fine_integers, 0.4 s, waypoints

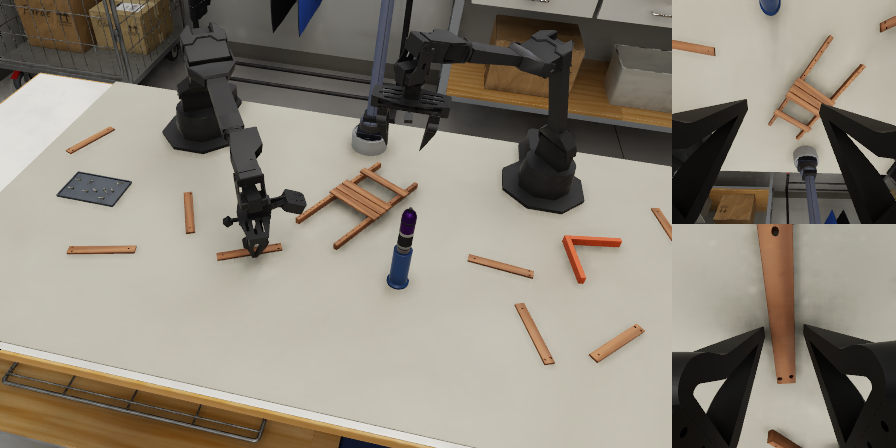R 471 -179 12, 0 0 -100, -89 -45 0, 36. L 334 107 259, 0 -1 -100, -1 -100 1, 66. Camera 1261 138 887, -72 -12 -69, -21 98 4
47072,-17940,1207,26762,-16383,30,3551,33375,10663,25934,31348,-174,-68,6600

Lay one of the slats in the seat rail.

47120,-17918,1202,26805,-16363,30,1530,33376,10660,25930,31366,-176,-75,6600
